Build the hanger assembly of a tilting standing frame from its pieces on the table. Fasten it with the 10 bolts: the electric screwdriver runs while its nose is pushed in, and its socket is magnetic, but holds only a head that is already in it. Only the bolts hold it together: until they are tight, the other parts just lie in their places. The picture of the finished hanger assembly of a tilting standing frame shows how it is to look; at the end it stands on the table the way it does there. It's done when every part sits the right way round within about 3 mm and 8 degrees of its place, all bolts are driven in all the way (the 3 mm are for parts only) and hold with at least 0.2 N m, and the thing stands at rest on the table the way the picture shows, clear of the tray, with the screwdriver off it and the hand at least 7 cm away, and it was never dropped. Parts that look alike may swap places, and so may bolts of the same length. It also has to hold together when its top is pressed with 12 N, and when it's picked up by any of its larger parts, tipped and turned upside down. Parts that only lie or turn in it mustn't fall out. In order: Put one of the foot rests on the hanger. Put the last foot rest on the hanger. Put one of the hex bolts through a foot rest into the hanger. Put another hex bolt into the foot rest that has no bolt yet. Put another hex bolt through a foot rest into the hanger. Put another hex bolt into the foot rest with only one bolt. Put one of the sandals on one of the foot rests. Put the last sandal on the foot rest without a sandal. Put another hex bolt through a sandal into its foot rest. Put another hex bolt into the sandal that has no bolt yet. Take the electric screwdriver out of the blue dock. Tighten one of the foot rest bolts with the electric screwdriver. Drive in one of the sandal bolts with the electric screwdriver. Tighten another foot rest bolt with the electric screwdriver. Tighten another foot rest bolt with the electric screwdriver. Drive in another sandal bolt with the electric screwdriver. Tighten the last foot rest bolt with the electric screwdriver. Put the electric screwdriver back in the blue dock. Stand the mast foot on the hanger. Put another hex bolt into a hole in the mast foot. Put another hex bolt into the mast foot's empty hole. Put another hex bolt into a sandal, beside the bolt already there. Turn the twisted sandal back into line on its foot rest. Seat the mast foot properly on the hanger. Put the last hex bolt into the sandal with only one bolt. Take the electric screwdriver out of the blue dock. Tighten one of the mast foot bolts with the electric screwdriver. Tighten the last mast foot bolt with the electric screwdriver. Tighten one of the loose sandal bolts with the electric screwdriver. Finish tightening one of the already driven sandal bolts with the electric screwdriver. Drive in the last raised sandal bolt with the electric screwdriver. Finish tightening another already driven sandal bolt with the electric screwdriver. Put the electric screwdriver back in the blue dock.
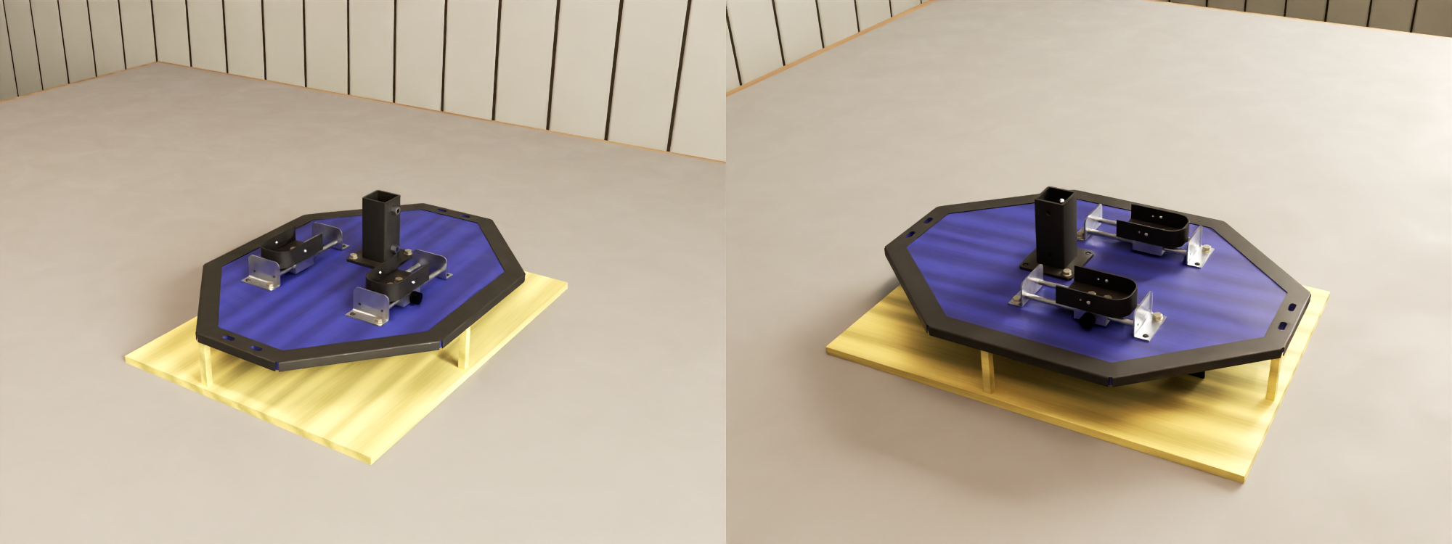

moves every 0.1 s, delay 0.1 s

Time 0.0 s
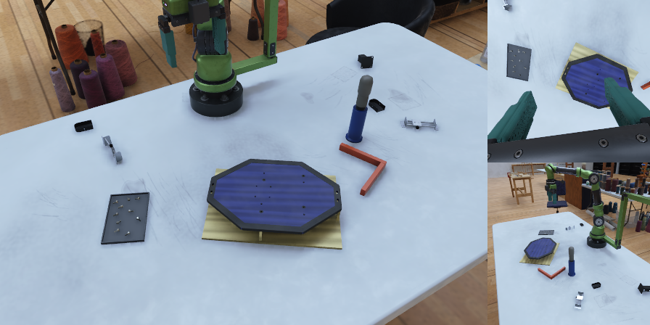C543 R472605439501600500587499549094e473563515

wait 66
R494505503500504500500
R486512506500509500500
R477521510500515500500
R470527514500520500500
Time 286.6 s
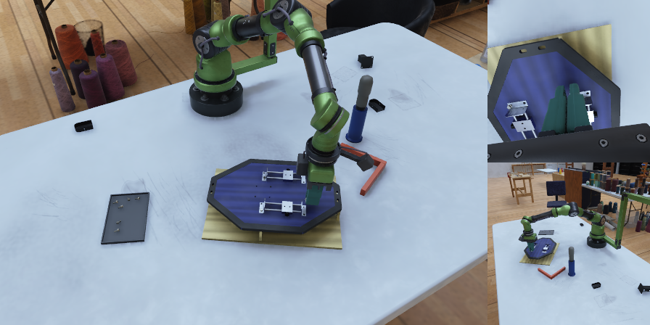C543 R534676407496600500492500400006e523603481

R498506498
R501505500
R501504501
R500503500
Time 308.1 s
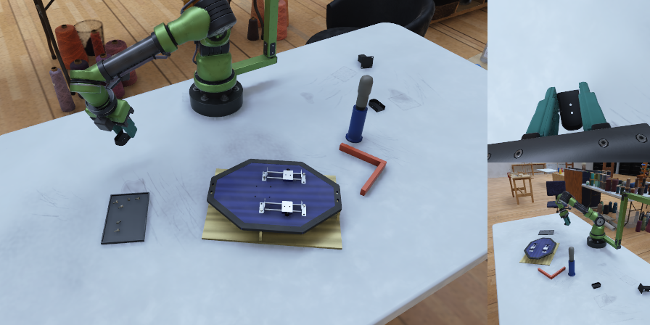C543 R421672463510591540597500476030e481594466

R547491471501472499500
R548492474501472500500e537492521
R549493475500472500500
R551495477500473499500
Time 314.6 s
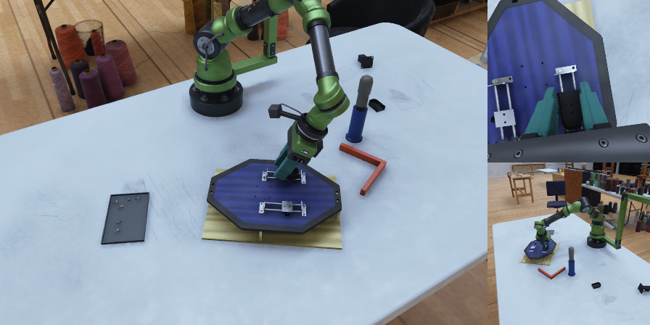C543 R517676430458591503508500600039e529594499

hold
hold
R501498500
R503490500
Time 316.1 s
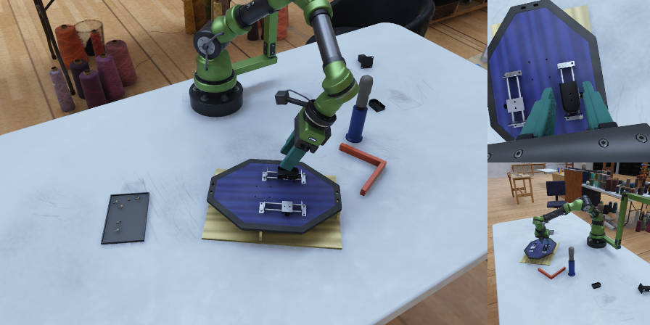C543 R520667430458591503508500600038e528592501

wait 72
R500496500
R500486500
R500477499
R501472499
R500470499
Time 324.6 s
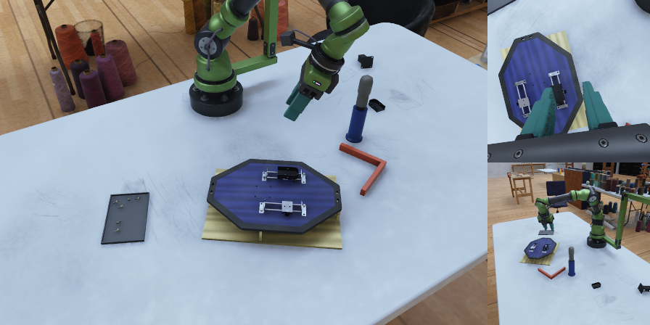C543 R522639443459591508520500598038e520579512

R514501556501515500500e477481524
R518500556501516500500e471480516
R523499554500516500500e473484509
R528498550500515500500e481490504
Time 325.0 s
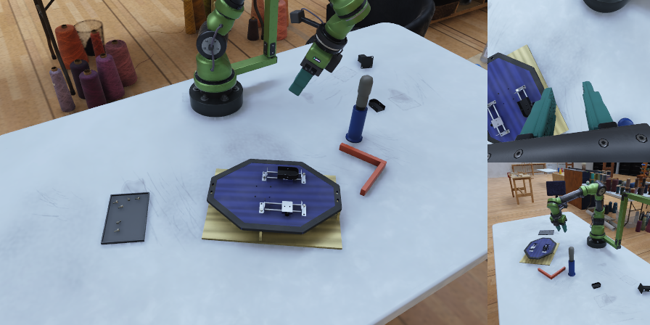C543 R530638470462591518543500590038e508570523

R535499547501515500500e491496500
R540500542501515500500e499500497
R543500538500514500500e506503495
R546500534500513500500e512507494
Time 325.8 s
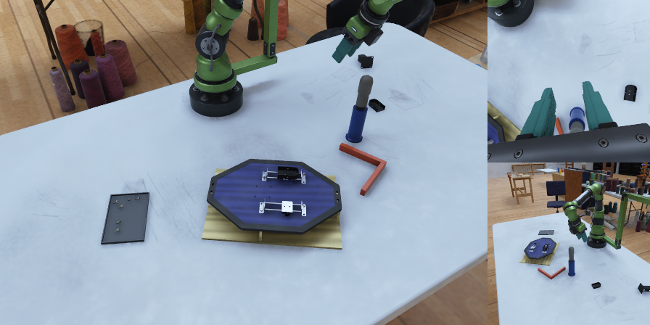C543 R563637501471590532574500568038e513573521

R555500522500511499500
R555502521500511499500
R553505520500511499500
R546513516500510499500
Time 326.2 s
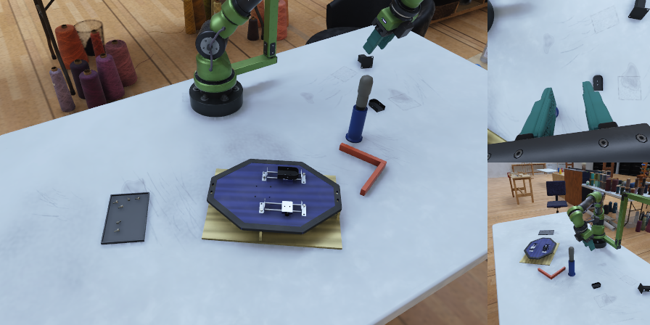C543 R586637511477590536584500555038e528584520

R533524511500507499500
R520531506501504499500
R510533503500502499500
R504533501
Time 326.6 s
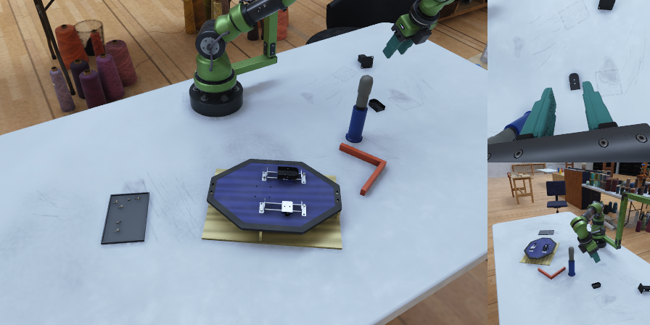C543 R600646516481590538589500545038e538597519

R501532501
R500532500
R500531499
R500531499500500500500e503506497
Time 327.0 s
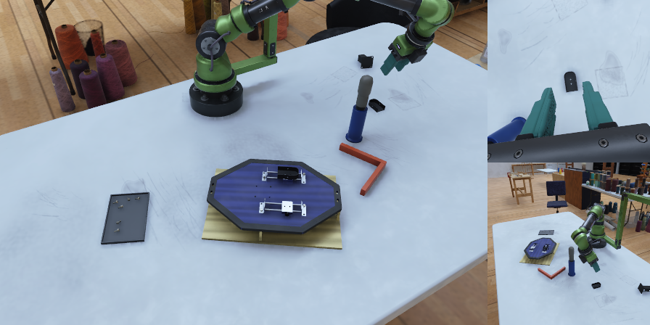C543 R601660517481590538589500545038e539599520

R500531500
R500530500
R500527500
R500520500
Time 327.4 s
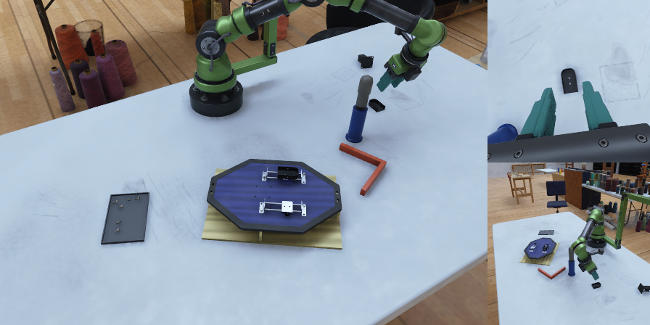C543 R601674517481590538589500545038e541603520

R500510500
hold
hold
hold
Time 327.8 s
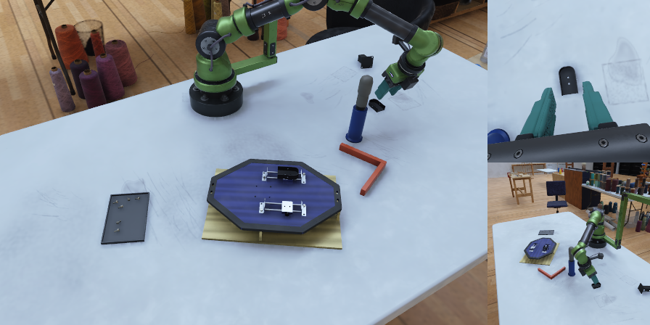C543 R601678517481590538589500545038e542604520

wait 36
R500506500
R500516500500501500500
R499521501501502500500
R498521502
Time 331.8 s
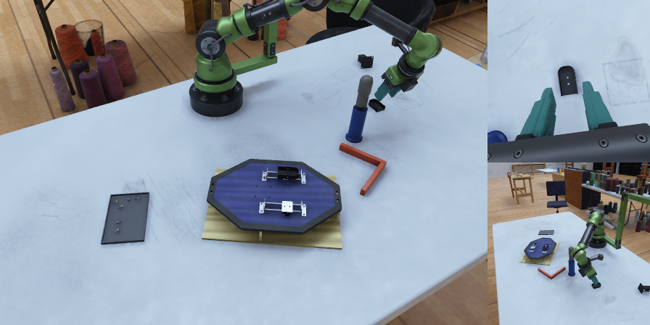C543 R601681517481590538590500544038e542605519

R498519504
R497517506
R497511505
hold
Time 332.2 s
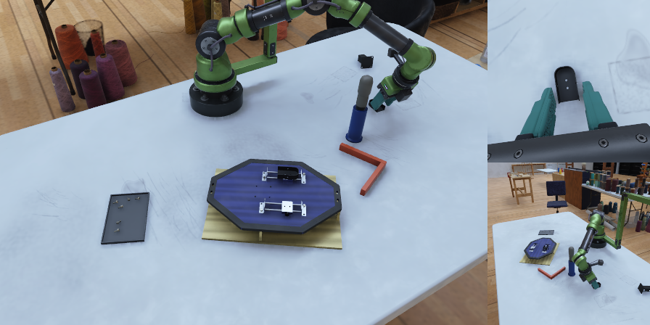C543 R600690518482590539590499543038e544607520

hold
R500500500500500500480
hold
hold
hold
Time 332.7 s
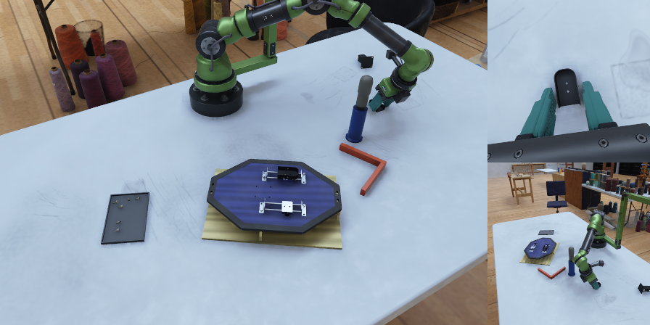C543 R600691519482590539590499543038e544607520

hold
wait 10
R500493500
R500483500
R500475500
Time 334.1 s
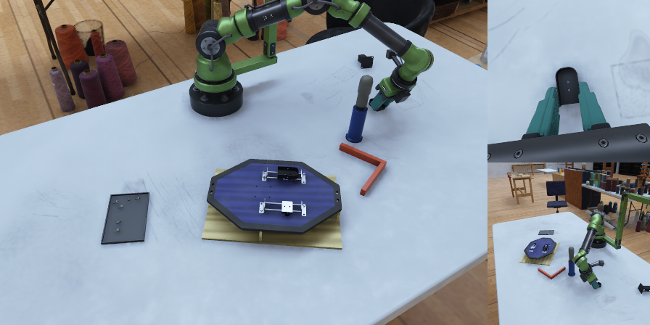C543 R600690519482590539590499543029e543607520

R499471499
R499469499e491485495
R499468500
R500468501
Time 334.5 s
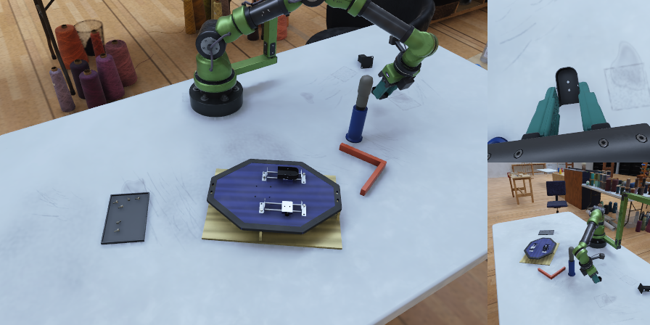C543 R600678519482590539590499543029e540601520

R500469501
R500468500
R500468500
R500468500
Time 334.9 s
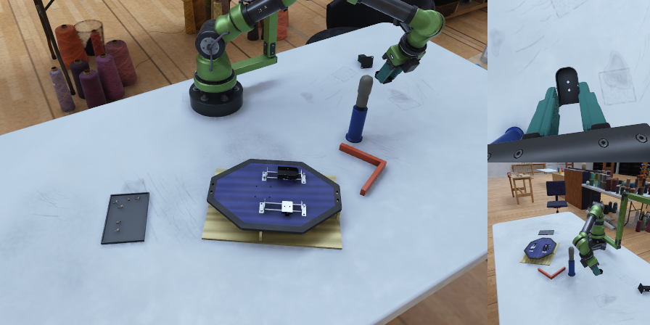C543 R599662519482590539590499543029e537595519

R500468500
R499467498500501500500
R496467494500503500500
R488470485500509501500
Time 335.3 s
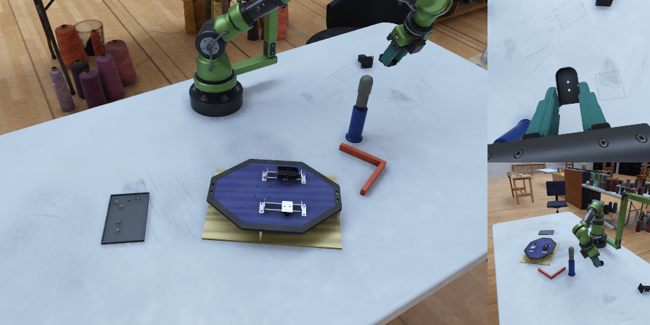C543 R599650519482590539590499543029e535594518

R480474474500515501500
R473481465500519500500
R470488460500522500500
R468491457500524500500
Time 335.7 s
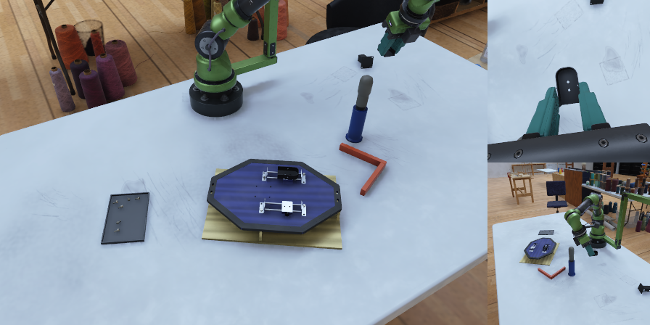C543 R592639508490590542597499524029e526584516

R468492456500524500500
R468492455500524501500
R468493455500524501500
R468495454499524500500e483491496
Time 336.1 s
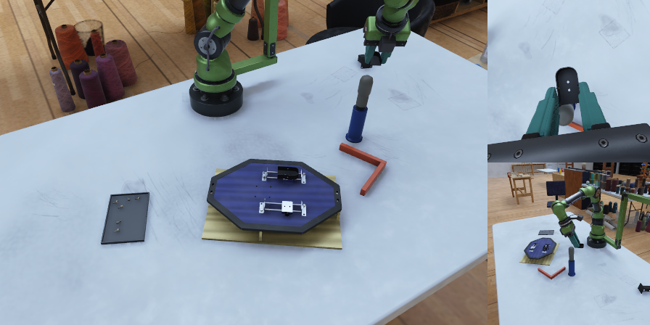C543 R578635489506590543599500488029e515575513

R468497453499524500500
R468498453500524501500
R467499454500524500500
R467501455500524500500
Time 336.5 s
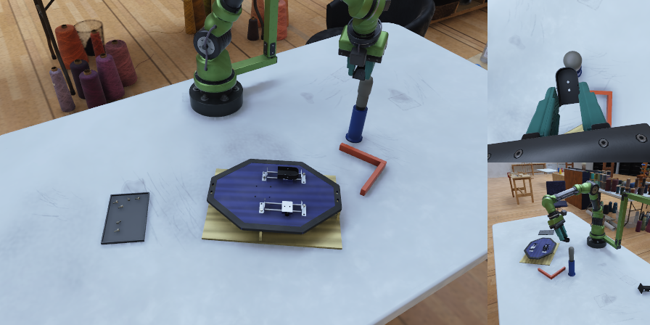C543 R564633469520590538589500454029e508572510

R467502455500524500500
R467503454499524501500
R466503453499524501500
R466504453500524500500
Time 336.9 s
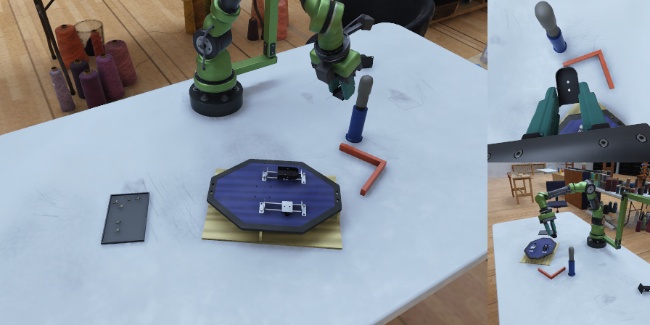C543 R548634447533590527563500422029e504572503

R467506454500524500500
R467507454499524500500
R466508453499524500500e502512479
R466508453500524500500
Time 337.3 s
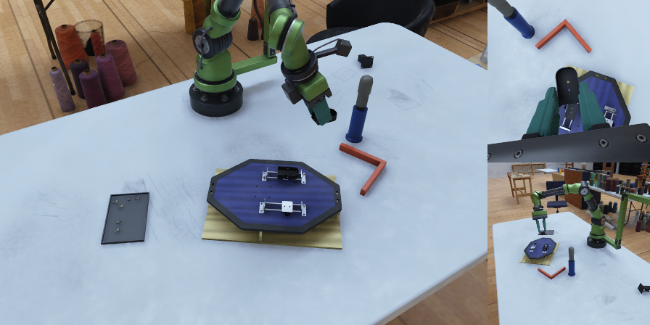C543 R534637427541590514532500405029e503576494

R467508454500524500500
R470514460499521500500
R476524469499517500500
R485530480499511500500
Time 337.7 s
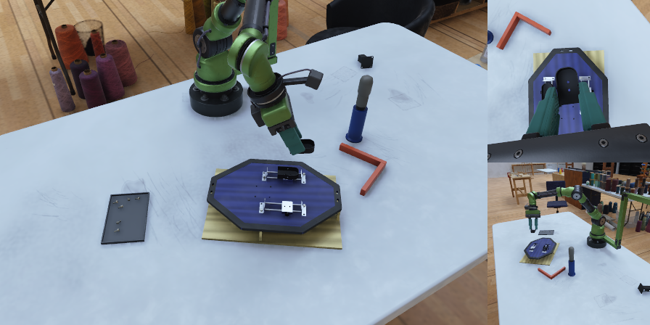C543 R522641410543590502503501400029e503581486

R493533490500505500500
R498534496500502500500
R500533499
R500532500
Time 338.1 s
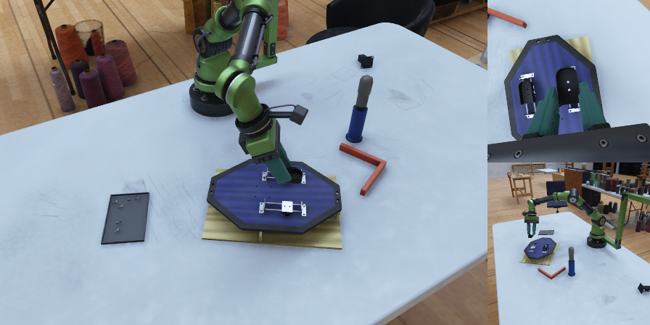C543 R518655404543590497492501400029e504586481

R500532501
R500530501e508511494
R500525501
R500517500
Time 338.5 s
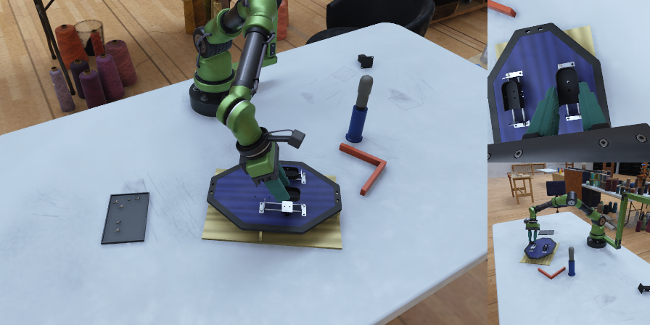C543 R518668404543590497492500400029e507591478

R500507500
hold
hold
hold
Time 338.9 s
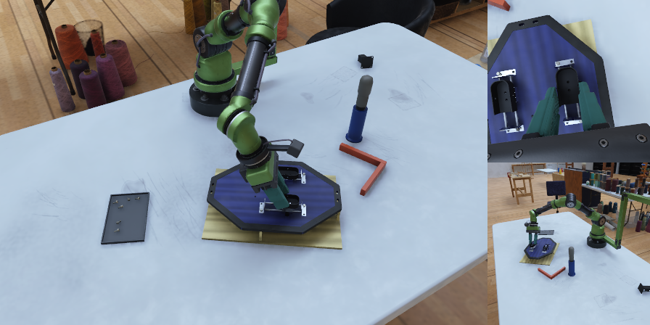C543 R518672404543590497492500400029e508592477

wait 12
R500502500
R500505501500499501500
R500507502
R500507502499499501500
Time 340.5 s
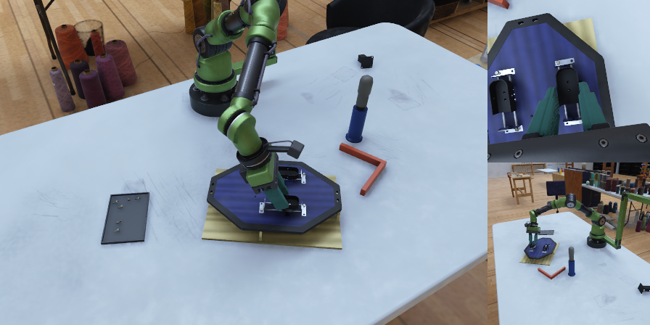C543 R518674405542590497493500400029e508593477

R500505501
hold
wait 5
R500499500
hold
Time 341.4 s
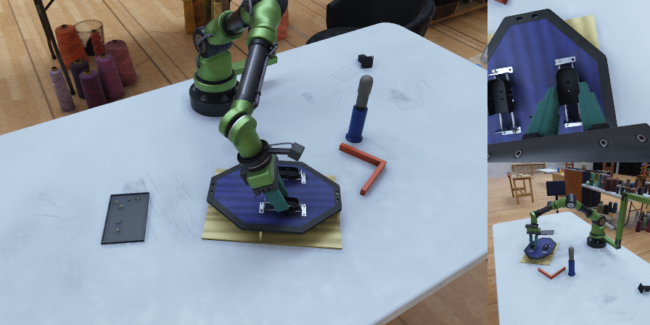C543 R518675405542591496493499400029e509593477

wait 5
R500501500
hold
R500502499
R500502499
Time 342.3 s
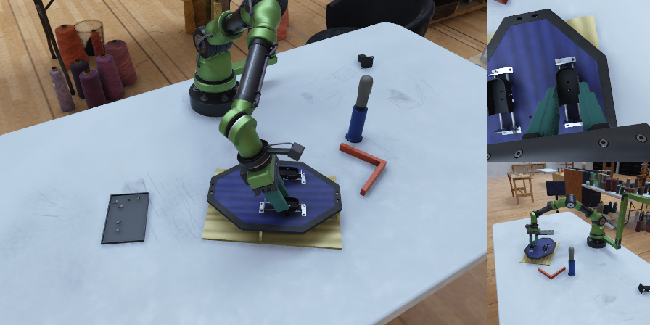C543 R518676405542591496493499400029e509593477

hold
R501501500
hold
hold
hold
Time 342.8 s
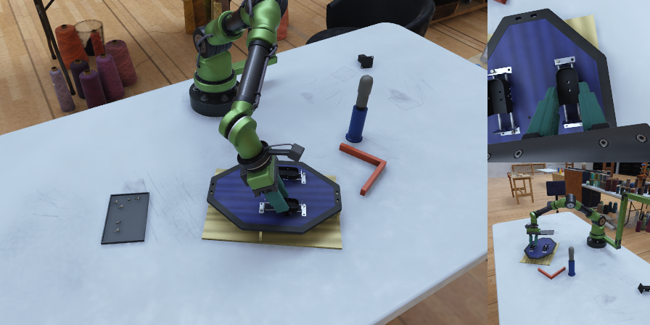C543 R518676405542591496493499400029e509594477

hold
R500501501
hold
R500501501
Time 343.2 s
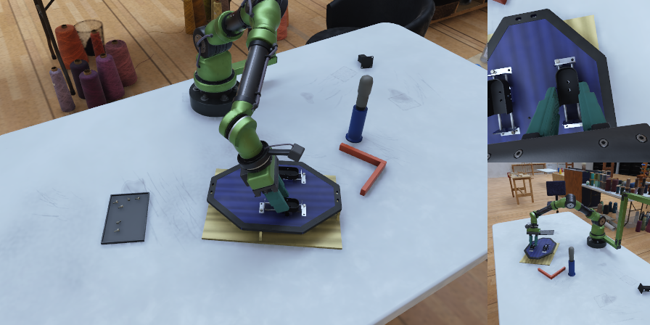C543 R518676405542591496493499400029e509593477

hold
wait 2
R500501501501500500514
R500501501501500500509
hold
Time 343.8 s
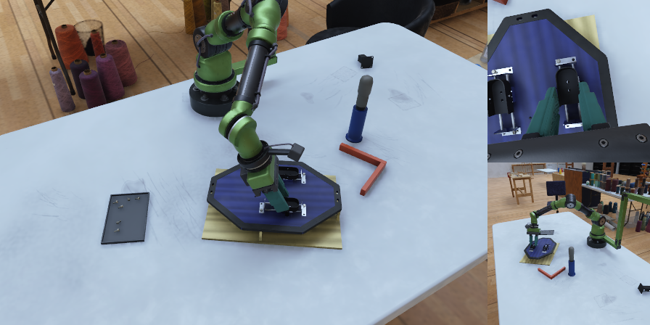C543 R518676405543590497493500400029e509593477

hold
hold
hold
hold
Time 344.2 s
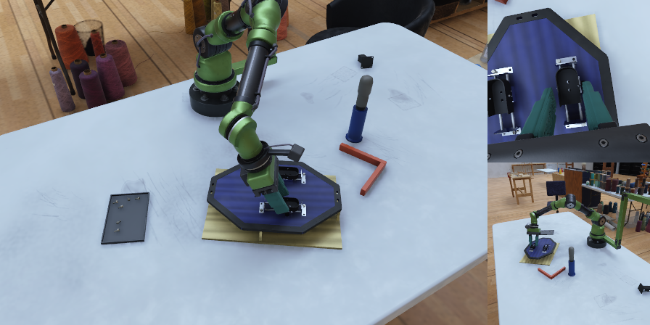C543 R518676405542591497493500400038e509594477

R498494500
R495485500
R493479500
R493479501
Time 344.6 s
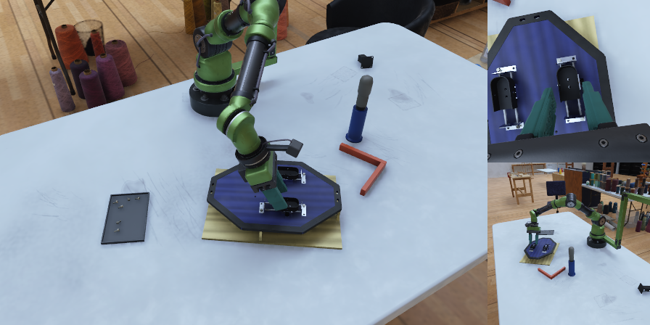C543 R516672405542591497493500400038e508592478

R495485501
R498494500
hold
R500500500
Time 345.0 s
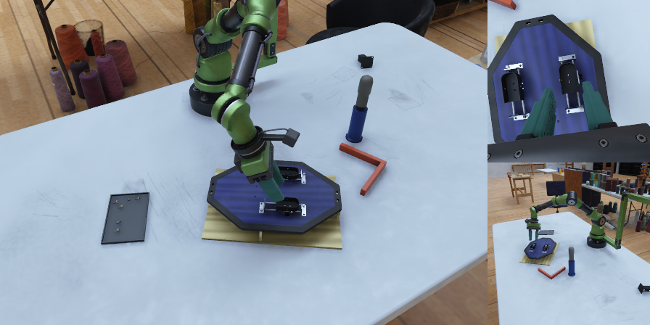C543 R515667405542591497493500400038e506589479

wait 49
R498500500500498500475
R493501502500493501500
R487501503500487503500
R479500504499479504500
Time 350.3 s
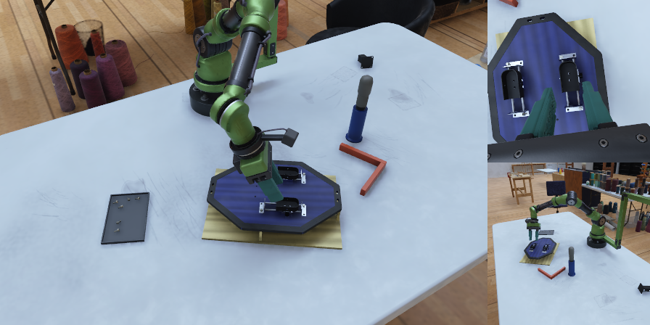C543 R513667406542591499497500400038e505589478

R472500505499474504500
R469501506499471504500
R469502505499470505500
R469502505498470505500
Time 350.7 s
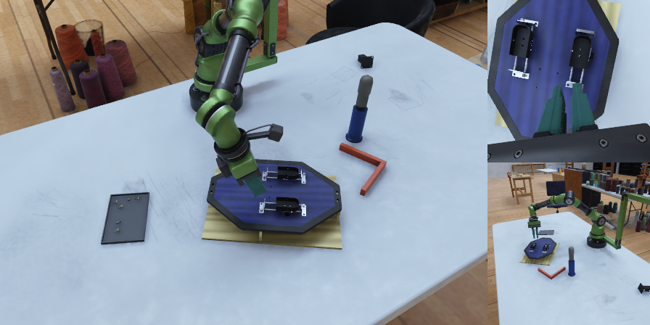C543 R503667408534593511533499406013e498590474

R469503505497470504500
R469503504497470504500
R469503503497470504500
R468503503496470503500e493499499
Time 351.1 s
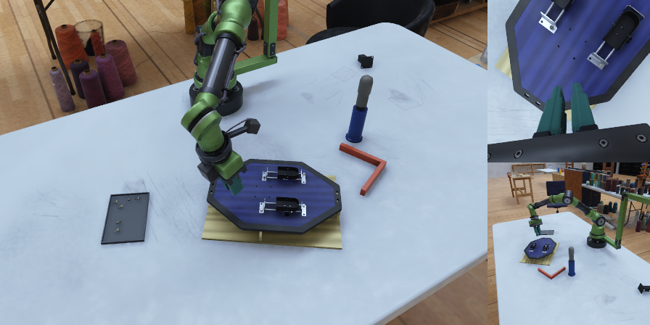C543 R489669410521596519570499429013e493591471

R468503504496470503500
R469504504496470503500
R470504503495470502500
R469505503495471501500
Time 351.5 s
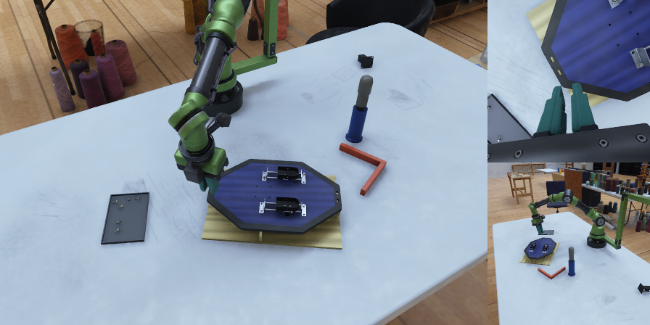C543 R475670411508598520594499467013e489589471

R470506503495471500500
R470507502495470500500
R470507502495470500500
R471507502495470499500
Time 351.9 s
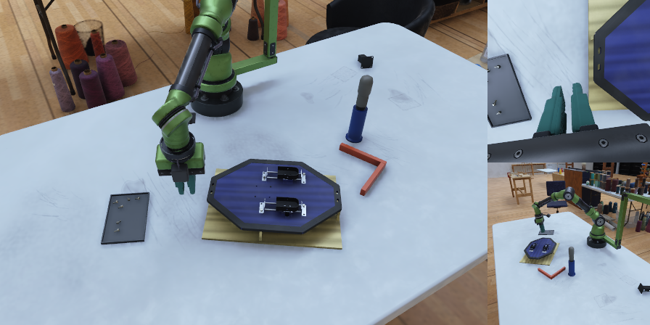C543 R462673412500599513599499510013e484586473

R472508501495470499500
R472509501496470498500
R473510502496470498500
R472510503496470497500
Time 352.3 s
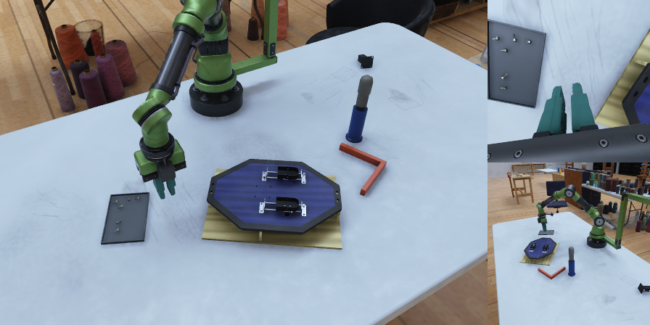C543 R450676413497600506585499552013e476584474

R471511503496470496500
R471511503497471496500
R472511503497471496500
R473510503497471496500
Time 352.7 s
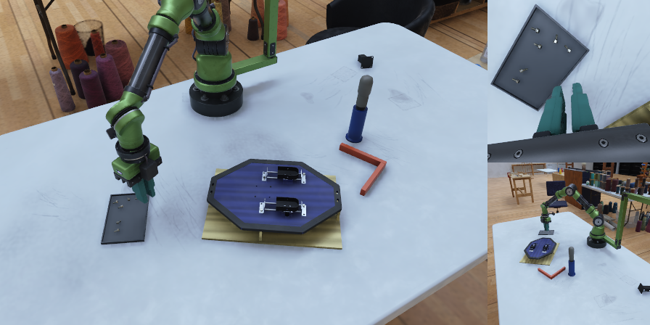C543 R436682414502600499550499587013e461584475

R475510503498472496500
R480508503499478497500
R486504502499485498500
R493502501500492499500
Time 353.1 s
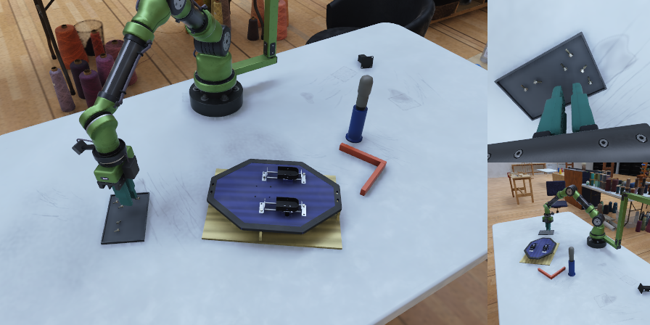C543 R427685415508600498518500598013e453587475

hold
hold
hold
R500500500
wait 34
R498504501500499500500
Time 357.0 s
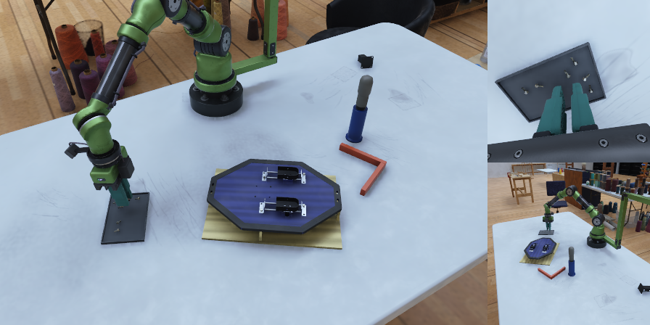C543 R425686415509600499511500599013e452588475

R496509502500497500500
R496512502500497500500
R497512502
R499508500500499500500
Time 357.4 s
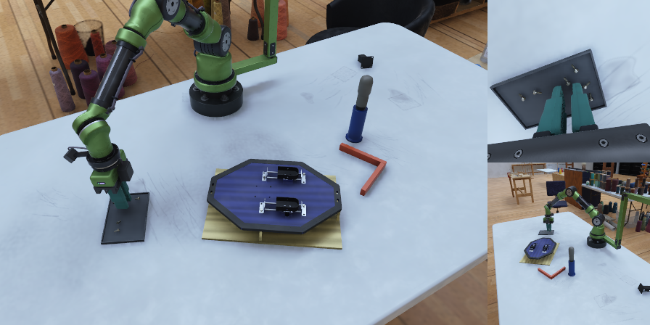C543 R424689416509600499508500600013e450589474

R500504497
R501501495
R501500495
R501499495
